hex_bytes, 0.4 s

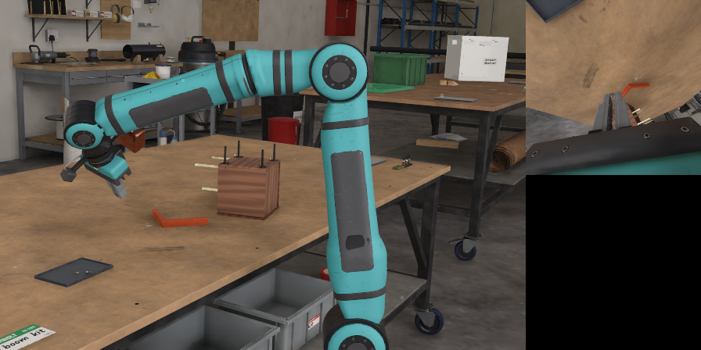R -328 396 1596, 21 79 58, -79 -22 58, 6. Base. Camera 555, 1 21 98, 100 -3 0

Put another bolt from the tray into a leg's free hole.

3758757F67F0988A55FFF800800800
